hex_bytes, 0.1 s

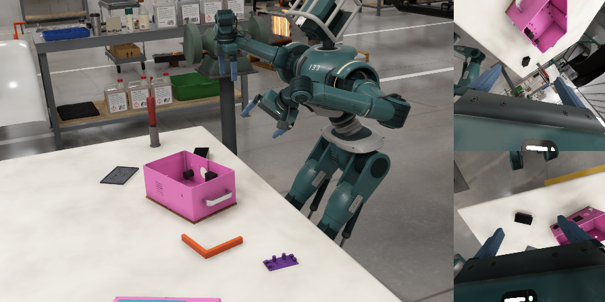R -19 475 1948, 1 100 0, 37 0 -93, 110. L 79 531 1529, -52 65 56, -76 -64 3, 110. Base. Camera 833, -2 38 93, 100 5 0

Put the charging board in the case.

8008008008008008000008847747CA9178CB77D000800800800
